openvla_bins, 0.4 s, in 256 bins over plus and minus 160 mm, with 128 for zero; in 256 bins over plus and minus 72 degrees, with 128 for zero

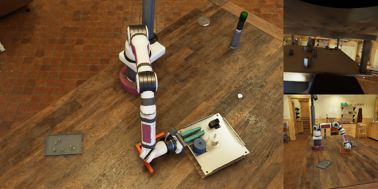R 236 150 1227, 86 -28 42, -48 -70 52, 13. Camera 1880, 2 -61 -79

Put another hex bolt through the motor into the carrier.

128 128 128 128 128 128 26
